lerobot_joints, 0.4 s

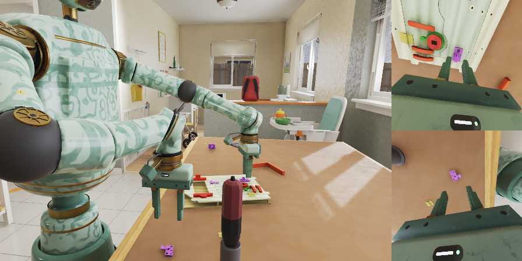R joints 63 43 -81 116 96 -106 16, 385 -170 91, 0 0 -100, -100 0 0, 45. L joints 76 24 -88 54 103 -87 71, 590 225 56, 0 0 -100, -25 97 0, 26. Torso joints 339. Base. Camera 529 -715 410, -14 97 -20, 99 14 0
{"right_j1.pos": 62.8, "right_j2.pos": 43.4, "right_j3.pos": -80.8, "right_j4.pos": 116.5, "right_j5.pos": 95.5, "right_j6.pos": -106.2, "right_j7.pos": 15.5, "right_grip.pos": 41, "left_j1.pos": 75.8, "left_j2.pos": 24.0, "left_j3.pos": -88.3, "left_j4.pos": 53.7, "left_j5.pos": 103.2, "left_j6.pos": -86.8, "left_j7.pos": 71.3, "left_grip.pos": 24, "t1.pos": 339.5, "forward.pos": 0.0, "left.pos": 0.0, "turn_left.pos": 0.0}

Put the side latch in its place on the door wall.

{"right_j1.pos": 62.8, "right_j2.pos": 43.4, "right_j3.pos": -80.8, "right_j4.pos": 116.5, "right_j5.pos": 95.5, "right_j6.pos": -106.3, "right_j7.pos": 15.5, "right_grip.pos": 41, "left_j1.pos": 77.5, "left_j2.pos": 25.4, "left_j3.pos": -87.9, "left_j4.pos": 56.6, "left_j5.pos": 104.8, "left_j6.pos": -89.5, "left_j7.pos": 73.5, "left_grip.pos": 24, "t1.pos": 339.5, "forward.pos": 0.0, "left.pos": 0.1, "turn_left.pos": 0.0}
